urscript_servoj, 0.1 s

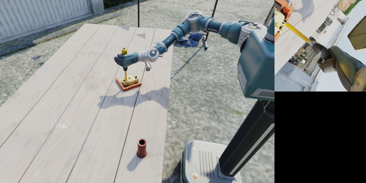R joints 82 48 -109 91 -38 -34 37, 734 -189 955, 94 -35 -4, 34 94 -9, 0, tips 10 47 121, 17 50 123, 6 39 72, -10 40 71, -22 38 68. Torso joints 666. Base. Camera 422 677 1538, 15 -71 -69, -98 -20 -1
servoj([1.4323, 0.8451, -1.9096, 1.5935, -0.6698, -0.5908, 0.6411])
rq_move(255)
set_thumb([0.010, 0.047, 0.121])
set_index([0.017, 0.050, 0.123])
set_middle([0.006, 0.039, 0.072])
set_ring([-0.010, 0.040, 0.071])
set_little([-0.022, 0.038, 0.068])
set_torso([0.666])
set_base([0.000, 0.000, 0.0000])

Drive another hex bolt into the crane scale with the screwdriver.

servoj([1.4326, 0.8428, -1.9118, 1.5930, -0.6591, -0.5891, 0.6355])
rq_move(254)
set_thumb([0.019, 0.073, 0.107])
set_index([0.023, 0.025, 0.108])
set_middle([0.007, 0.040, 0.069])
set_ring([-0.010, 0.040, 0.067])
set_little([-0.021, 0.039, 0.060])
set_base([0.000, 0.000, -0.0003])
